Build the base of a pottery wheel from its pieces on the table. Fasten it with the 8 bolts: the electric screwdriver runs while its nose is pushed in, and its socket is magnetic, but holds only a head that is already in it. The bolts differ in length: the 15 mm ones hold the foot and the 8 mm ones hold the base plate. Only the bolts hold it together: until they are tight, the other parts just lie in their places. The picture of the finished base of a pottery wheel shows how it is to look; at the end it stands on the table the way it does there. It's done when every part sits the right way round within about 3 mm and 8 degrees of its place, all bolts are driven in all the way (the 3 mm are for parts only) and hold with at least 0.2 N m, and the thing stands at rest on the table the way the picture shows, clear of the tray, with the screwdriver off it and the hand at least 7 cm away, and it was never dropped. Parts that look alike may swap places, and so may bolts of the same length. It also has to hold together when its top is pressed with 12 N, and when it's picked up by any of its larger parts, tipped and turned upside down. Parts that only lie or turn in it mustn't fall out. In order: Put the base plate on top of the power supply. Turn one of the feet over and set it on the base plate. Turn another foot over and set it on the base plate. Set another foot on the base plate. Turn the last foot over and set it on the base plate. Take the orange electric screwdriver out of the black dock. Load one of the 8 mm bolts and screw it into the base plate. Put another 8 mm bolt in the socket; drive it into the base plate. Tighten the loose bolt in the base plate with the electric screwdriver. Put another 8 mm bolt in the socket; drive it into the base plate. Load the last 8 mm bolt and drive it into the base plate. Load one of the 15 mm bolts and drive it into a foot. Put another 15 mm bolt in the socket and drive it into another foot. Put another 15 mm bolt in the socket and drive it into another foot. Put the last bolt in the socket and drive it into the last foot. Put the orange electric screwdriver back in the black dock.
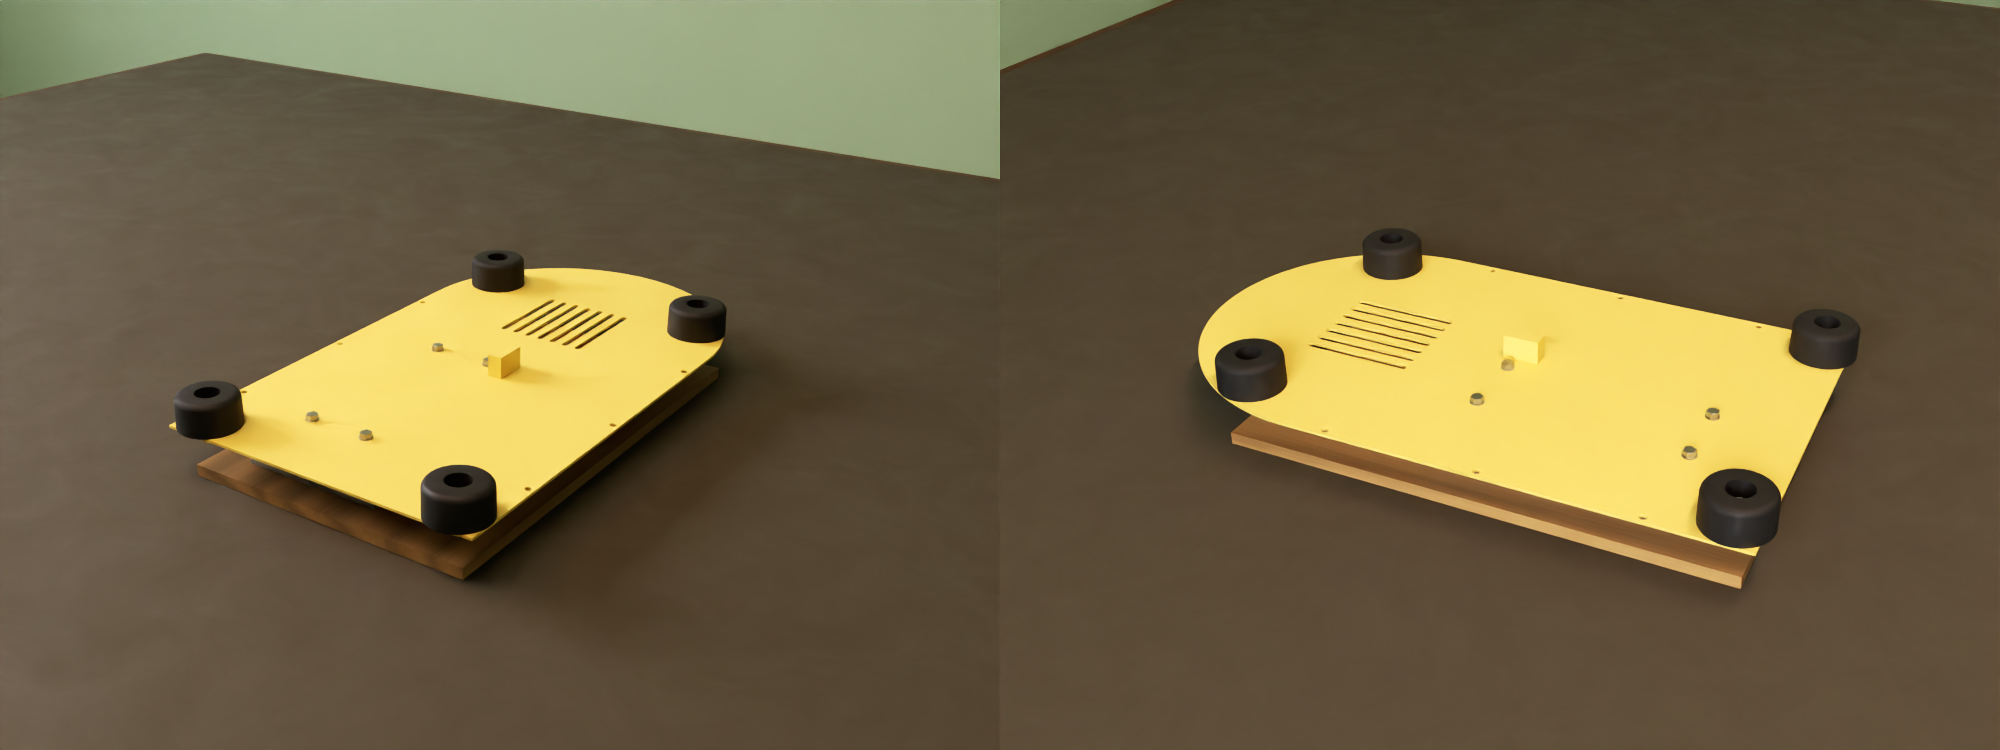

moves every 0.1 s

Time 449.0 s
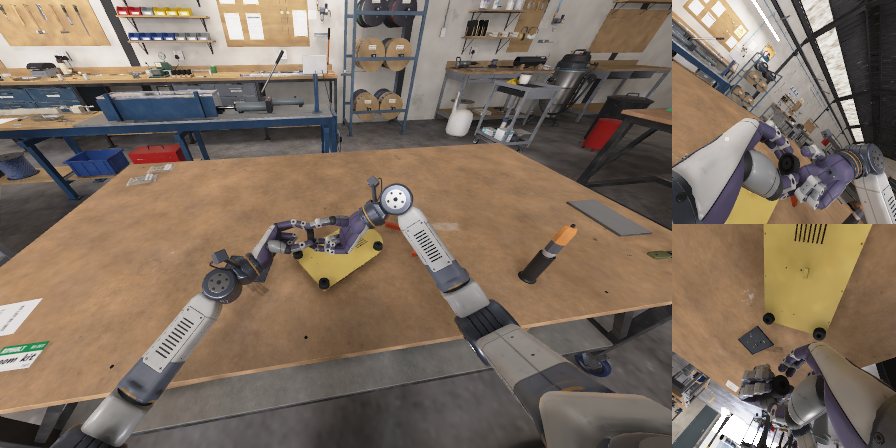C540 R486595355401500485499600509047t515515624i524578625m507578625r490540566l479539559e576610302 L482595356599500514514525404025t515476625i525436626m507436625r490457556l478458551e402622254 E492540

Rt500505500i500495500m500496500
hold
Rt500505500i500495500m500496500 Li498511496
Rt500504500i500495500m500496500
Rt500504500m500496500 Lm500503499
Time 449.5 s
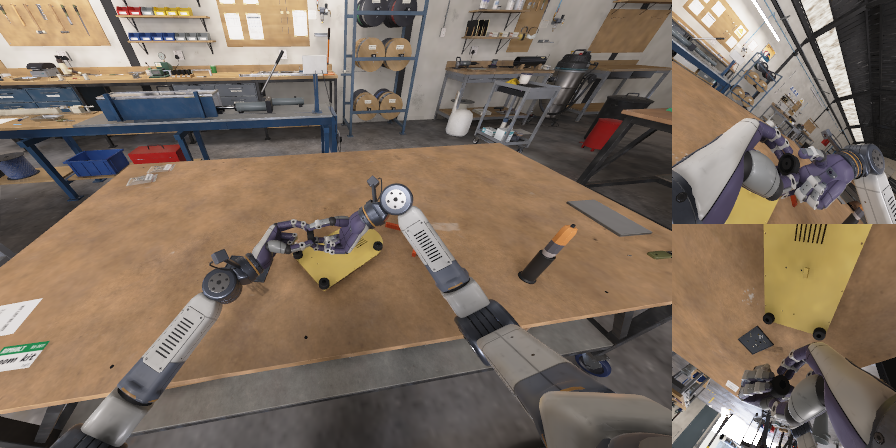C540 R486595355401500485499600509035t515521624i524571625m506572625r490540566l479539559e576610302 L482595356599500514514525404025t515476625i524436625m506436625r490457556l478458551e402622254 E492540

Rt500504500i500495500m500496500
Rt500504500i500495500m500496500
Rt500504500i500501500m500496501
Rt500504500m500496501 Lt502484496
Rt500501500i500498500m499500500
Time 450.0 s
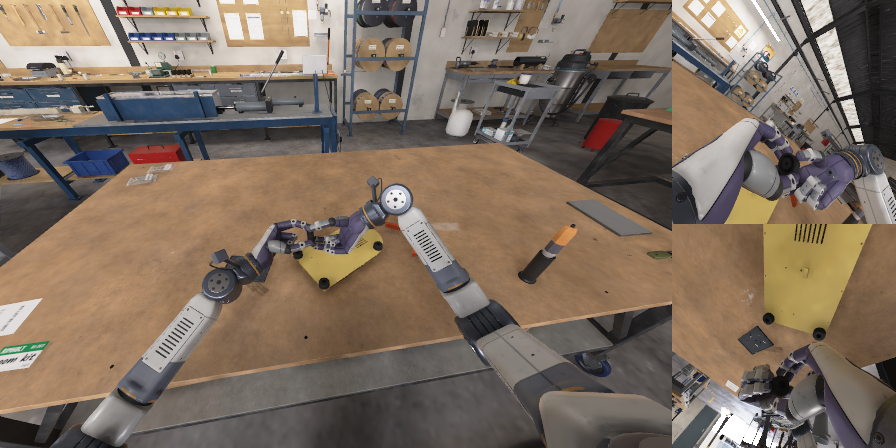C540 R486595355401500485499600509028t515526625i524570625m506568626r490540566l479539559e576610302 L482595356599500514514525404025t515476625i524436625m507436625r490457556l478458551e402622254 E492540

Rt500506498i499494499m500497498r500500499l500500499 L500500500
Rt501511497i499491498m500495497r500500497l500500497
Rt501514496m500493497
Ri499492498r500500497l501500497
Rr500500497l501501498
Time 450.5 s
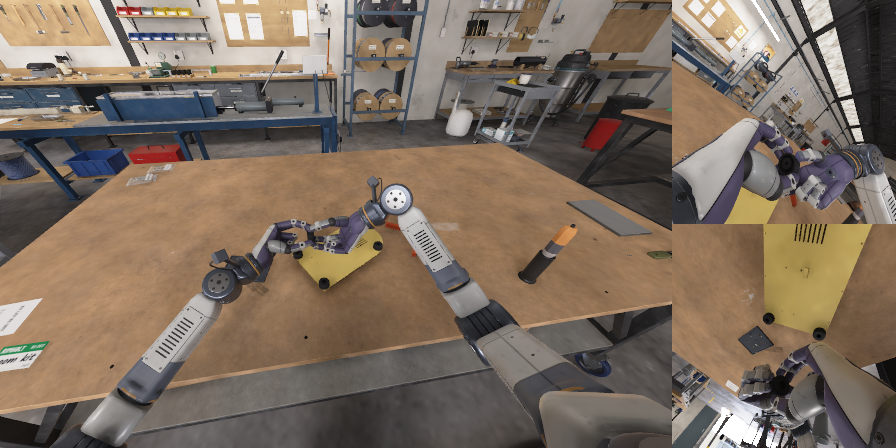C540 R485595355401500485499600509025t515527624i524568625m506567625r490540562l479539556e576610302 L482595356599500514514525404025t515476624i524436625m507436625r490457556l478458551e402622254 E492540

Rl501501498
Rr500500497l500500498
Rl500500498
Rr500501497l500500498
Rl500501498
Rr500501498
Rr500501498l500501499
Rl500501499
Rr499501499
Rr499501499
Rr499502499
hold
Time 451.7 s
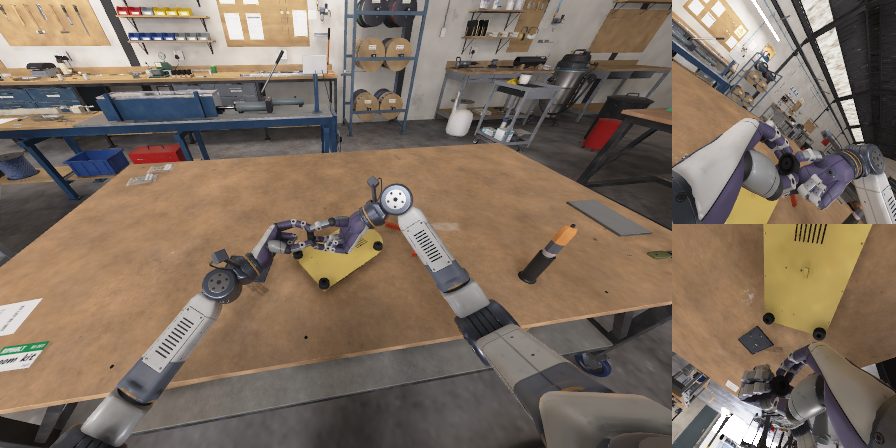C540 R485595355401500485499600509025t515527624i524568625m506567625r489543556l478542551e576610302 L482595356599500514514525404025t515476624i524436625m507436625r490457556l478458551e402622254 E492540

Lt501488497i499509497m500503499
Lt500495499i500503499m500501500
Lt500501500i500499500m500499500
Lt500503500i499497500m500497500
Lt500505500i499495500m500495500
Lt500505500i499491500m500491500r500502503l500501501
Lt500502500i500493500m500494500r500502506l500502505
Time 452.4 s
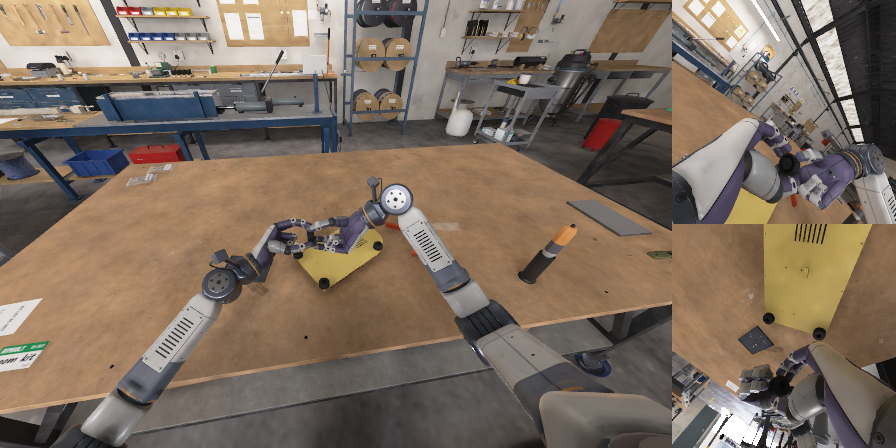C540 R486595355401500485499600509025t515527624i524568625m506567625r489543556l478542551e576610302 L482595356599500514514525404038t515482625i523428626m507429625r490459557l478459552e402622254 E492540

Lt500499500i500496500r500501505l500501504
Lt500501500i500496500m500496500r500500503l500501503
R501500500 L498500500t500503500i500496500m500495500r500500502l501502503e497499500
R503500500 L496500499t500503500r500500502l501501503
R508500502501500499500 L490500498t500502500i500498500r500500502
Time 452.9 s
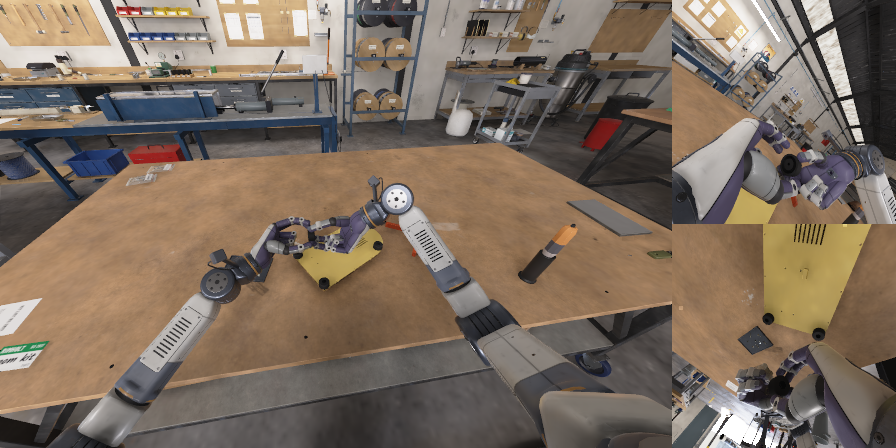C540 R486594355401500485499600509025t515527624i524568625m506567625r489543556l478542551e576610302 L481595355599500514514525404046t515484625i524423626m507423625r490459562l479462557e401622254 E492540

R514501504501500498500 L484500497m500499500r500500502l500500502
R520502510503498495500 L480500497r500500502
R522505516505496492500 L479500497r500500502l500500501
R520508524509494486500 L482500498
R517510530511492481500 L487500498
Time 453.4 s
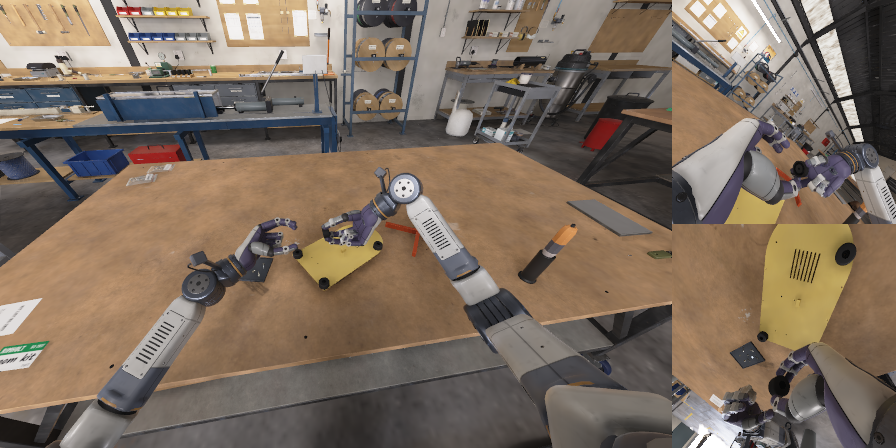C540 R496598363403516480513597518025t515527624i524568625m506567625r489543556l478542551e580605305 L471595354599500514514525404047t515484625i524422626m507422625r490459565l479461559e399622250 E492540

R514510534514490478500i499492498 L493500499
R513512535515489476500
R511513535515489475500
R511513536515489474500
R510513535515490475500
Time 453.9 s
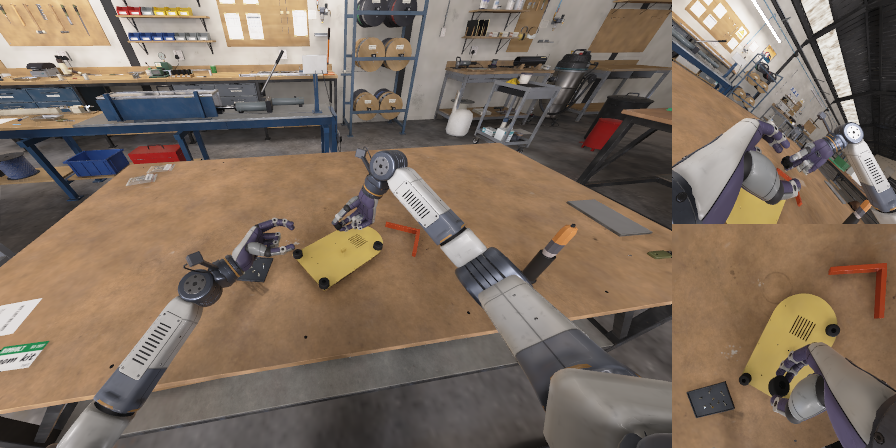C540 R503605380424559473544577546025t515527624i524568625m506567624r489543556l478542551e575588317 L470595354599500514514525404047t515484625i524422626m507422625r490459566l479461559e399622249 E492540

R509514535516490475500
R508514534516489475500
R508514535516489475500
R508514534516489475500
R508515534516489475500
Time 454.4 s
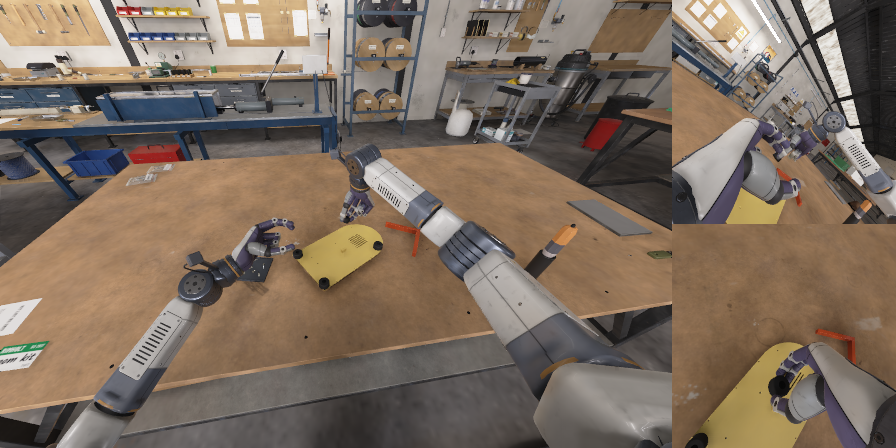C540 R509613397461590481557540572025t515527624i524568625m506567624r489543556l478542551e565577324 L470595354599500514514525404047t515484625i524422626m507422625r490459566l479461559e399622249 E492540

R508516533516489475500
R507518532515490476500
R506518528513491479500
R504517523511493483500
R503514515508495489500
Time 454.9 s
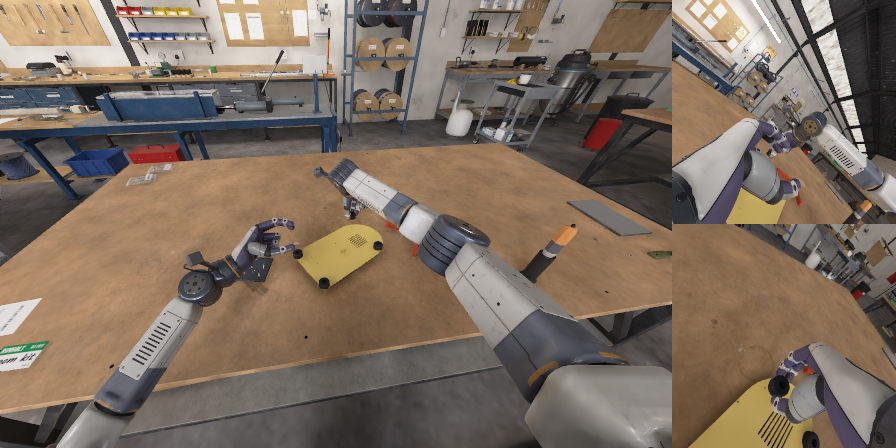C540 R514621411496600497554505584025t515527624i524568625m506567624r489543556l478542551e554574325 L470595354599500514514525404047t515484625i524422626m507422625r490459566l479461559e399622249 E492540

R501511508505497495500
R500507503
R499504501501500499500
hold
hold
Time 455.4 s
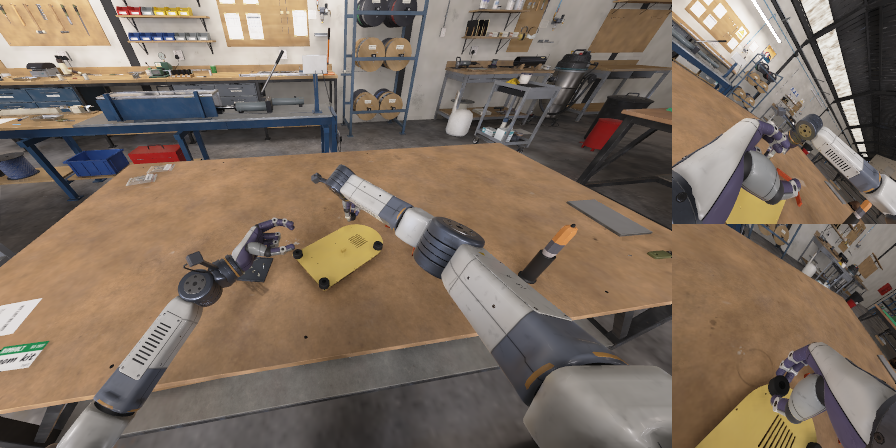C540 R514624413501600501552499586025t515527624i524568625m506567624r489543556l478542551e552575325 L470595354599500514514525404047t515484625i524422626m507422625r490459566l479461559e399622249 E492540

R500500499
hold
hold
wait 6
R500501500
R500506500e501499500
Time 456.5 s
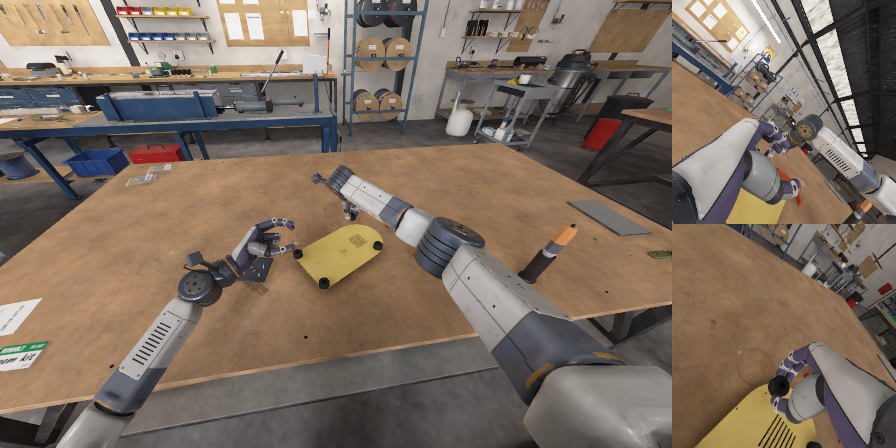C540 R514624413501600501552499586025t515527624i524568625m506567624r489543556l478542551e553575325 L470595354599500514514525404047t515484625i524422626m507422625r490459566l479461559e399622249 E492540

R500512499
R501518499
R501520498
R501519499
R500513500
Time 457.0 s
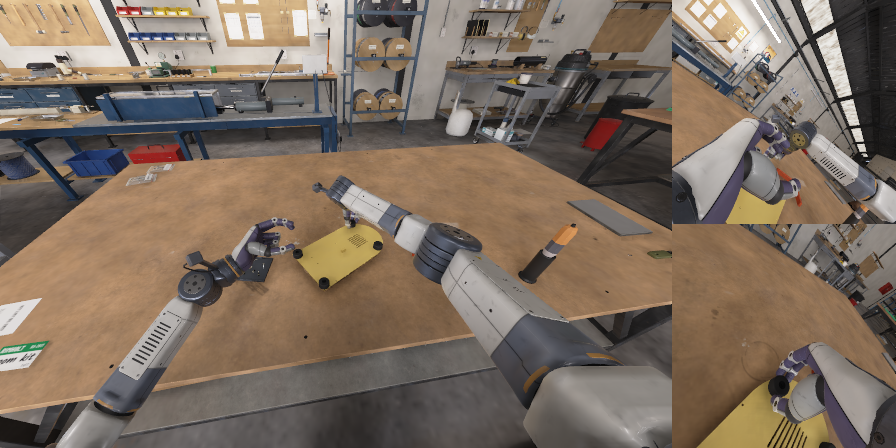C540 R515632413501600501552499586025t515527624i524568625m506567624r489543556l478542551e552578324 L470594354599500514514525404047t515484625i524422626m507422625r490459566l479461559e399622249 E492540

R500509500
R499505499i499491498
hold
R500500500
hold
Ri498492498
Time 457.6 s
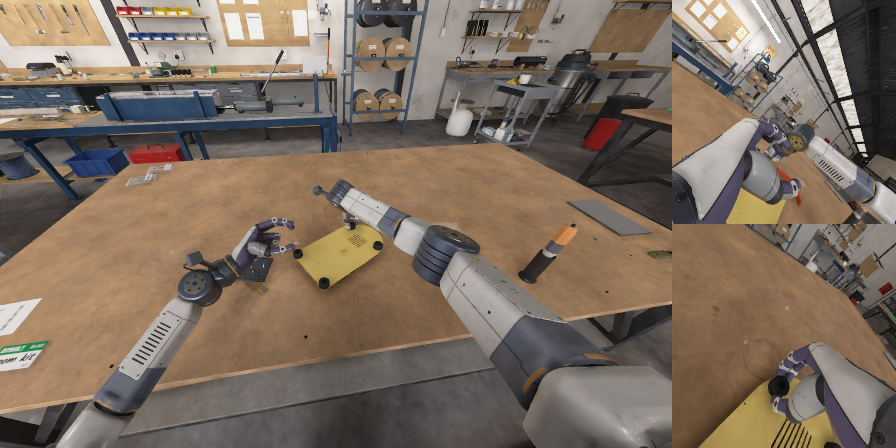C540 R515634412501600501551499586025t515527624i524567625m506567624r489543556l478542551e552579324 L470594354599500514514525404047t515484625i524422626m507422625r490459566l479461559e399622249 E492540

hold
hold
Rm500495499
hold
hold
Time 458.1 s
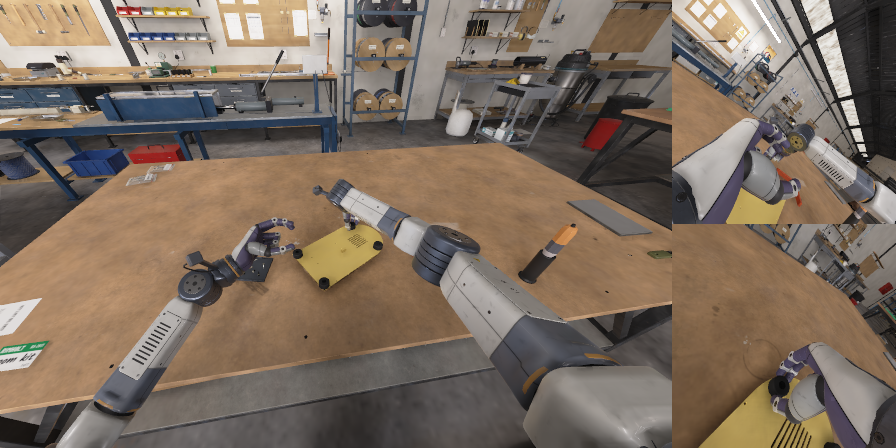C540 R515634412501600501552499586025t515527624i524567625m506567625r489543556l478542551e552579324 L470594354599500514514525404047t515484625i524422626m507422625r490459566l479461559e399622249 E492540

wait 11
Rm500494498
hold
hold
hold
hold
hold
hold
hold
hold
hold
E498500
Rt501512497 E481501
E452503
E419505
E396506
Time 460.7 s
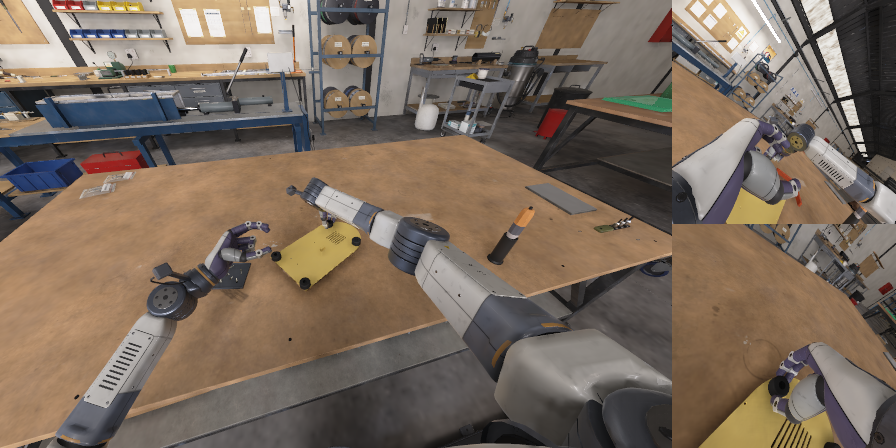C541 R484634412501600501536499593025t515527624i524567625m506566625r489543556l478542551e535578331 L450594347595500531530525408047t515484625i524422626m507422625r490459566l479461559e397622232 E482541

E391506
E404505
E434503
hold
hold
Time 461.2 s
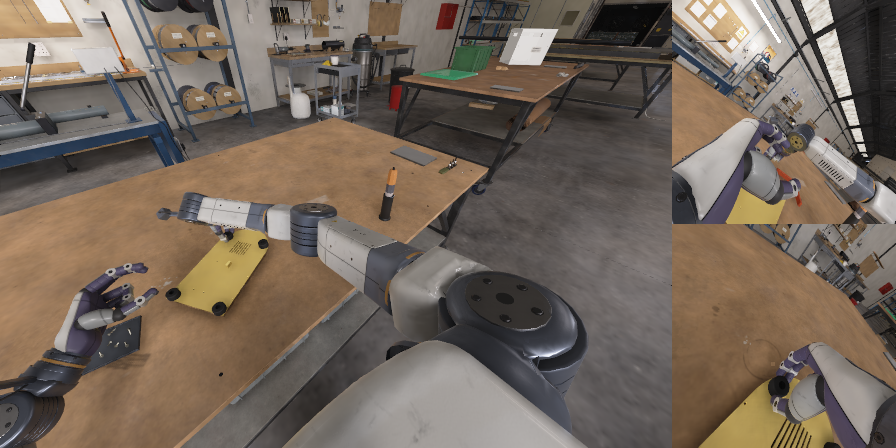C542 R405633387500600501492499600025t515527624i524567625m506566625r489543556l478542551e487578337 L403594313572500570567525431047t515484625i524422626m507422625r490459566l479461559e407622187 E456542

hold
hold
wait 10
Rt500506499i499496499m500497499
Rt500499500i500499500m500499500
Rt500498500i500502500m500502500
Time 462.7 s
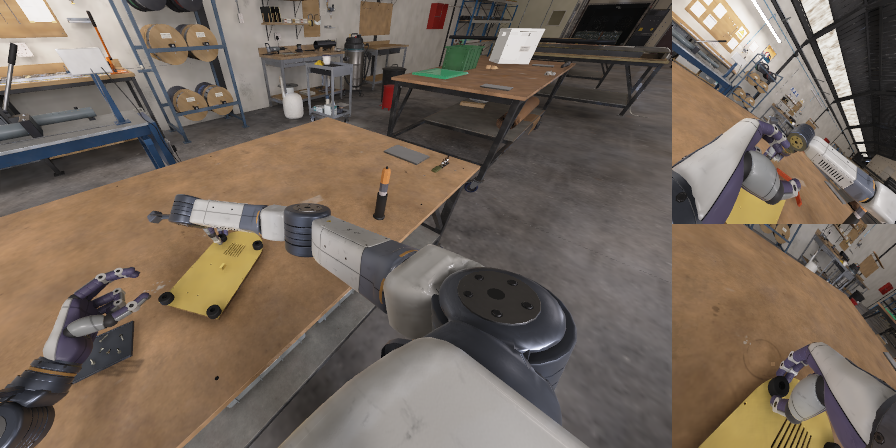C542 R402633385500600501490499599026t515526624i523567625m506566625r489543556l478542551e485578336 L402594312571500571568525432047t515484625i524422626m507422625r490459566l479461559e407622185 E455542

hold
Ri500502500m500502500
hold
Rt500492500i500508500m500509500r500499502l500499502
R500499500r500498506l501497503
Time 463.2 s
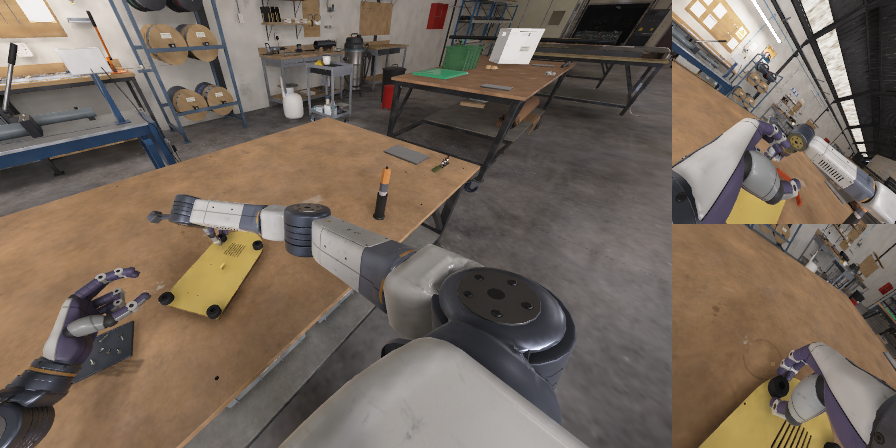C542 R402633385500600501490499599037t515521624i524574626m506573625r490542557l478541552e485578336 L402594312571500571568525432047t515484625i524422626m507422625r490459566l479461559e407622185 E455542

Rr500499504l501498505
Rr501497504l500499503
Rr501498504l500500502
Rl500500502
R500497500t500499500i500501500m500501500r500500502
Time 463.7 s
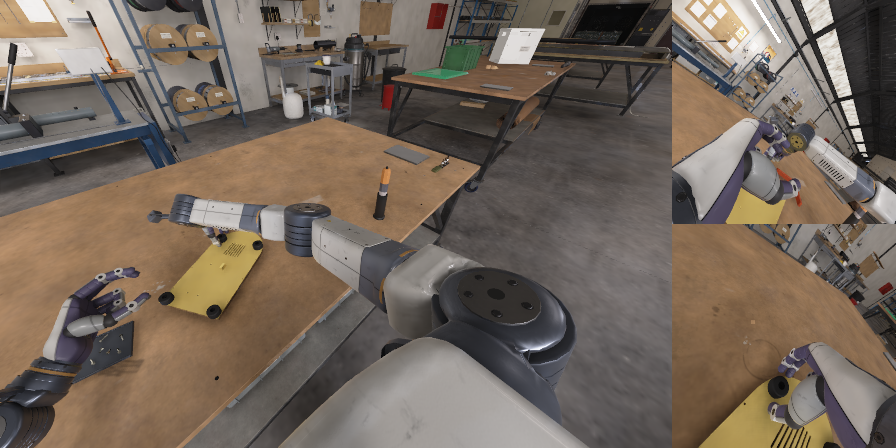C542 R402633385500600501490499599046t515516624i524577625m506577625r491539564l478539557e485578336 L402594312571500571568525432047t515484625i524422626m507422625r490459566l479461559e407622185 E455542

R500492500r500500502l500500502
R500484500
R500477500r500501501l500500502
R500475500r499501501
R500479500
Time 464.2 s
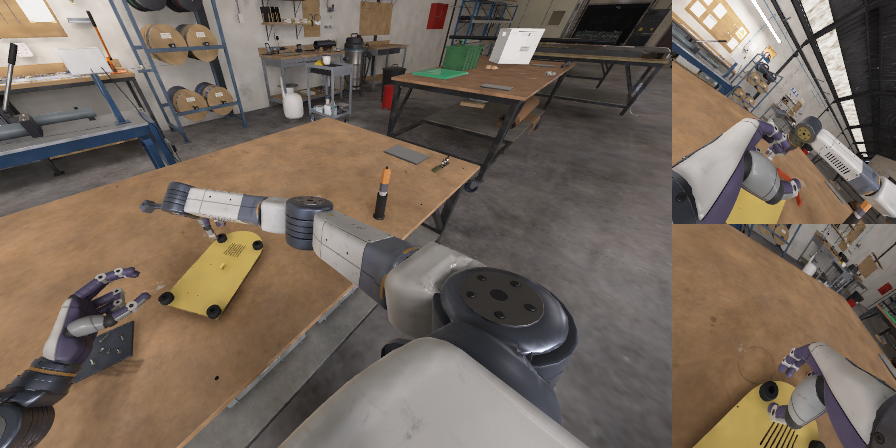C542 R402624385500600501490499599047t515516624i524578625m506578625r490540566l478539559e486575338 L402594312571500571568525432047t515484625i524422626m507422625r490459566l479461559e407622185 E455542

R500486500
hold
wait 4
Rt500497501i500504501m500501501
Rt500489501i499511501m500508501r500497509l501499504
Rt500480500i498521500m499518501r499509538l502499522
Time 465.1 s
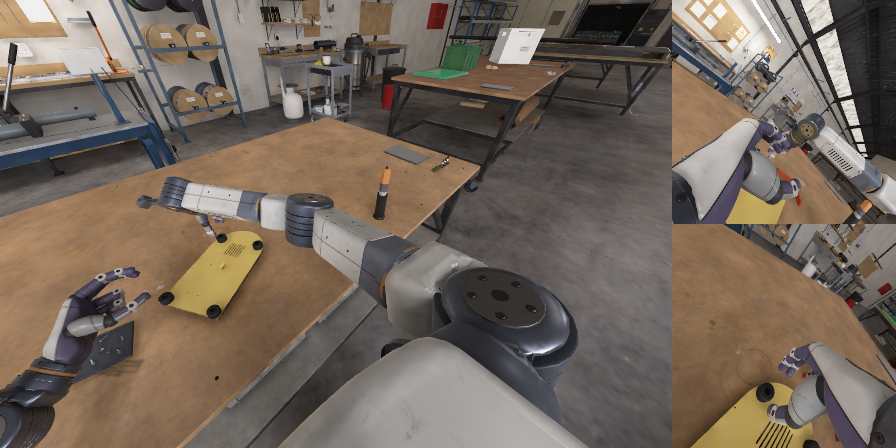C542 R402621385500600501490499599054t515512625i524583626m506580626r490539568l478539560e486573339 L402594312571500571568525432047t515484625i524422626m507422625r490459566l479461559e407622185 E455542

Rt500477498i498521498m498523500r497538554l498520545
Rt501482498i498513498m498520499r498565543l491554542
Ri499508498r499558518l491564519
Rl495543500
Rr500512498l500519493
